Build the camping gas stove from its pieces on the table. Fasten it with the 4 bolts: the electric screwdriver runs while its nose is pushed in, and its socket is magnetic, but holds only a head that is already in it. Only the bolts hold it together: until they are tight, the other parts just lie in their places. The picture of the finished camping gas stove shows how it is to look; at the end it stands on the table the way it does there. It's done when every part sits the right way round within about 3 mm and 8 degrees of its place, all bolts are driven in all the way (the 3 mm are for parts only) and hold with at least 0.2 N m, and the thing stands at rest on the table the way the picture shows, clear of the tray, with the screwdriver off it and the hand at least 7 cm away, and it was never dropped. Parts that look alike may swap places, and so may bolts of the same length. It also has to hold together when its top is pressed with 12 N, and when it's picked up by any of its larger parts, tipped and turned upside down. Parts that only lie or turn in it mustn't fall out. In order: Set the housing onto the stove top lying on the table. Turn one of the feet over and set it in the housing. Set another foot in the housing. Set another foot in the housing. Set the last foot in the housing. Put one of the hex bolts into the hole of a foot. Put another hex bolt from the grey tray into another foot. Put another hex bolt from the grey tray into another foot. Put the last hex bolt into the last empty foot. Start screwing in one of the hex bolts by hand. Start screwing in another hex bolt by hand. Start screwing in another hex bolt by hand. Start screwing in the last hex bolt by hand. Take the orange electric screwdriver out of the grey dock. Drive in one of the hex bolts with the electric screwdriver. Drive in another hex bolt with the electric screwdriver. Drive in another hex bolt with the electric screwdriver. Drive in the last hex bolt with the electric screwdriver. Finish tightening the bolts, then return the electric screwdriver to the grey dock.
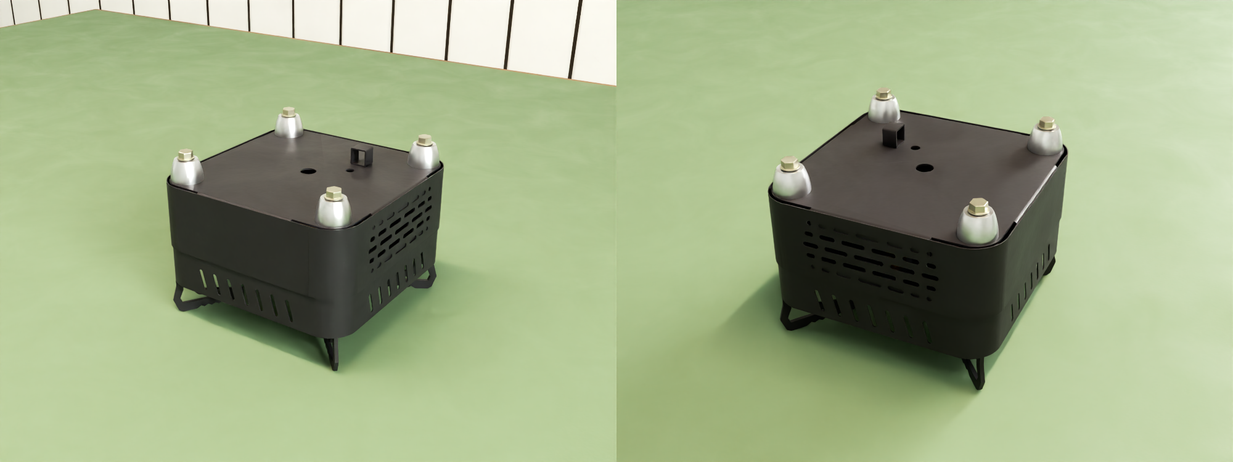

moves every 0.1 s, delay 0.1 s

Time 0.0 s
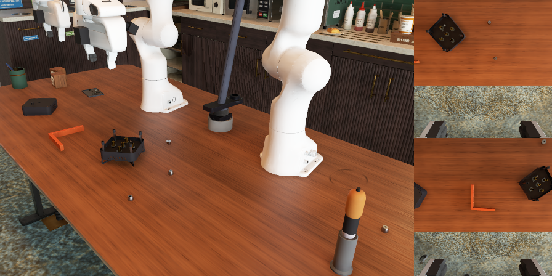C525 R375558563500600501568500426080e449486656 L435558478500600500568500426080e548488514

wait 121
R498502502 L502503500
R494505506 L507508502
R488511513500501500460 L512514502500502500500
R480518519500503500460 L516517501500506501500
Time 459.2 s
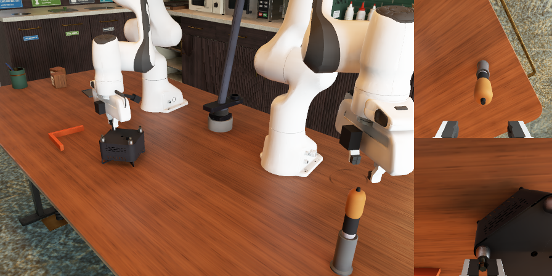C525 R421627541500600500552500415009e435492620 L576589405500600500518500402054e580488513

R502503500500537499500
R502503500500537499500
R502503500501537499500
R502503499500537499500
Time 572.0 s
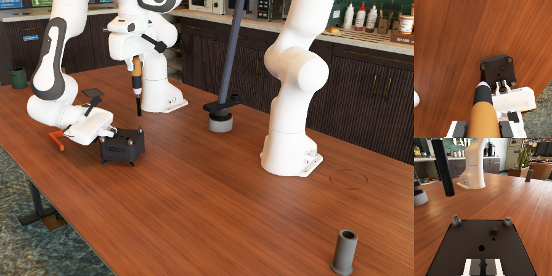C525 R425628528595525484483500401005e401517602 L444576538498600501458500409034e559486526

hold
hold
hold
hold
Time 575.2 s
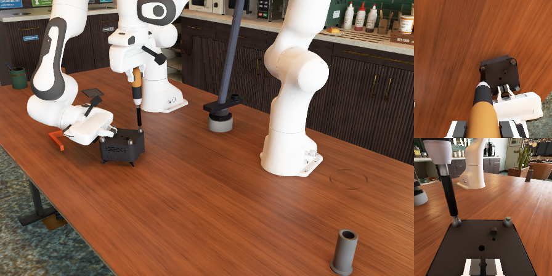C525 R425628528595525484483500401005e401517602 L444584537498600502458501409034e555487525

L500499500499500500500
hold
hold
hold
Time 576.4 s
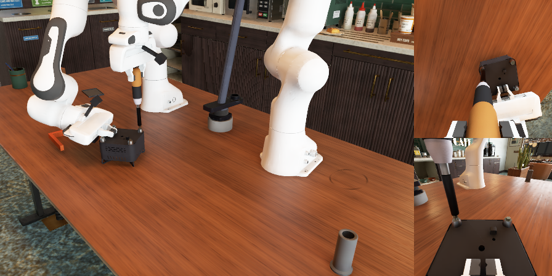C525 R425628528595525484483500401005e401517602 L444585537498600501458500409034e555487525

hold
hold
hold
R500506501
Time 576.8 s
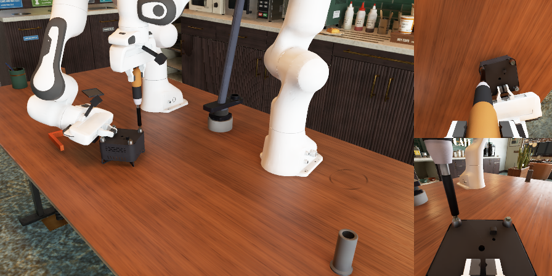C525 R425628528595525484483500401005e401517602 L444585537498600501458500409034e555487525

hold
hold
R500505502
hold
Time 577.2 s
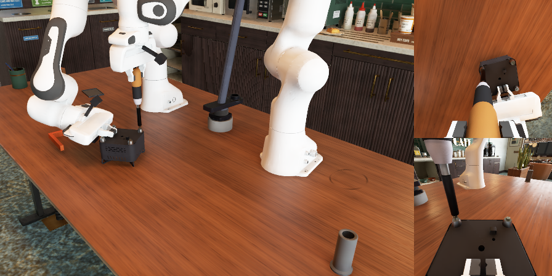C525 R425628528595525484483500401005e401517602 L444584537498600501458500409034e555487525

hold
L500500500
R500505501 L500503500
L500506500
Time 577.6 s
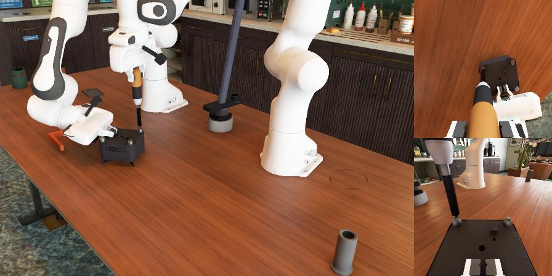C525 R425628529595525484483500401005e401517602 L444585537498600501458500409034e555487525

L500507500
L501508500
hold
hold
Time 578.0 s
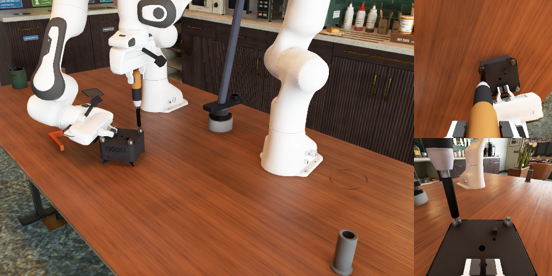C525 R425628529595525484483500401005e401517602 L444586538497600501458500409034e554487525

L502507499
hold
L502508498
hold
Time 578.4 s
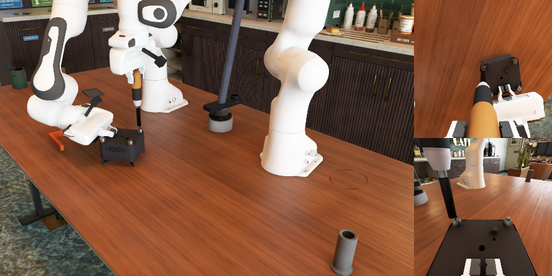C525 R425628529595525484483500401005e401517602 L444586538497600503458501409034e554487525

hold
L501507498
L501507499
hold
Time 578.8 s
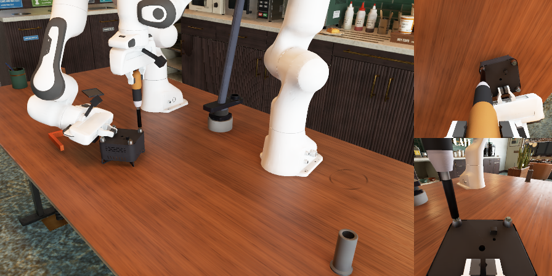C525 R425628529595525484483500401005e401517602 L444587538498600501458500409034e554487525

L501505500
L501506500
hold
L501505499
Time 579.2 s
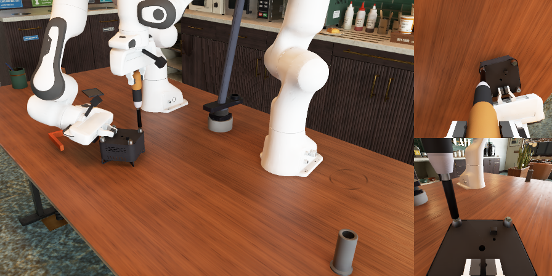C525 R425628529595525484483500401005e401517602 L444587538498600501458500409034e553487525

hold
hold
hold
hold
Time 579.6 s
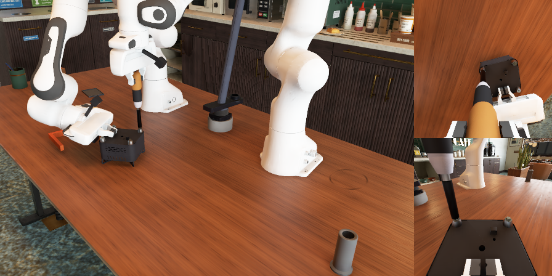C525 R425628529595525484483500401005e401517602 L444587538498600501458500409034e553487525

hold
L501505499
L501506499
L501507499
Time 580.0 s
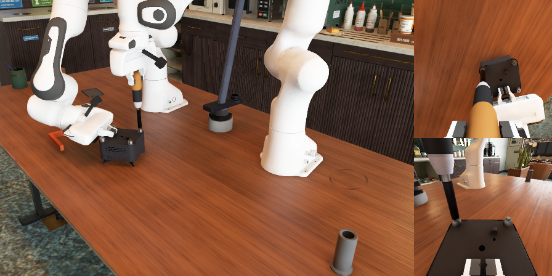C525 R425628529595525484483500401005e401517602 L444588538498600501458500409034e553487525

hold
L501507500
hold
L501508499
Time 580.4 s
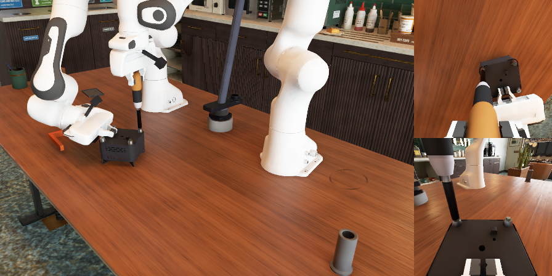C525 R425628529595525484483500401005e401517602 L444588538498600501458500409034e553487525

hold
L501507499
hold
hold
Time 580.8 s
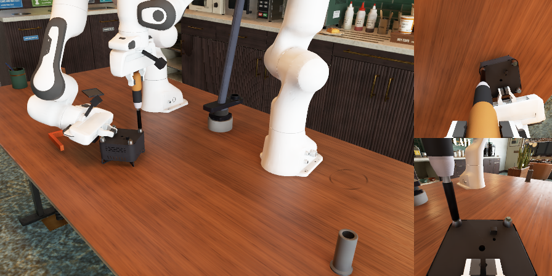C525 R425628529595525484483500401005e401517602 L444588538498600501458500409034e553487525

L501508500
hold
hold
L501507499
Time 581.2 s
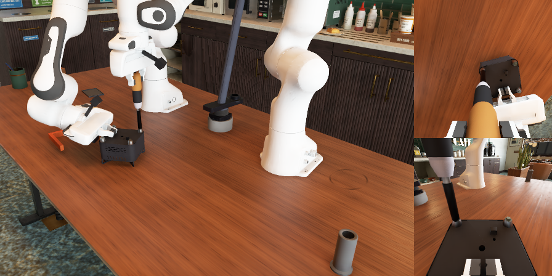C525 R425628529595525484483500401005e401517602 L444588538498600501458500409034e553487525

hold
L501507499
L501508499
hold
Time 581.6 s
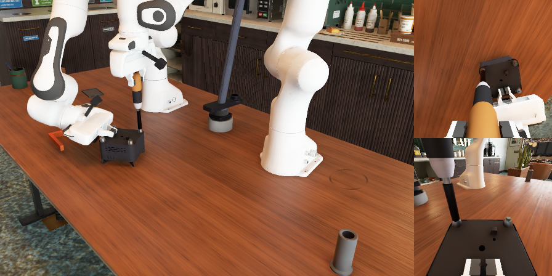C525 R425628529595525484483500401005e401517602 L444588538498600501458500409034e553487525

hold
hold
hold
hold
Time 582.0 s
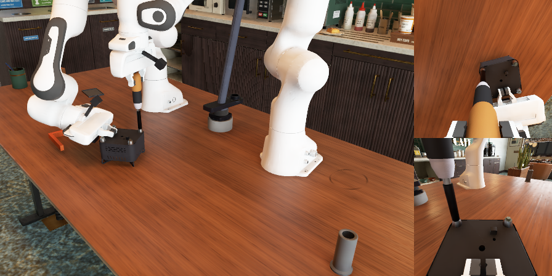C525 R425628529595525484483500401005e401517602 L444588538498600501459500409034e553487525

L501508500
hold
hold
L501507499
